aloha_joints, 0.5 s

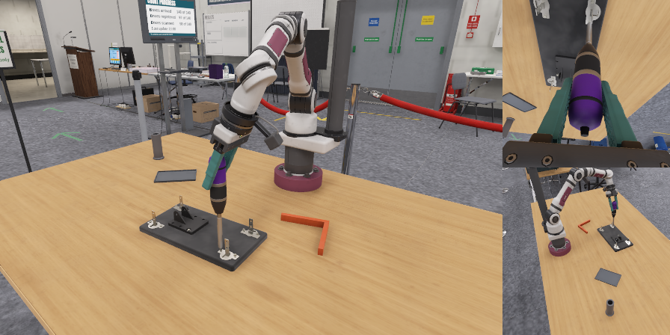R joints -20 41 72 -51 88 84, 477 64 957, 6 -41 -91, 99 15 0, 36. Camera 907 504 1232, -73 -57 -38, -62 79 0
[-0.341, 0.712, 1.251, -0.890, 1.531, 1.461, 0.45]

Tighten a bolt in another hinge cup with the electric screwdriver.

[-0.349, 0.666, 1.201, -0.926, 1.648, 1.379, 0.33]
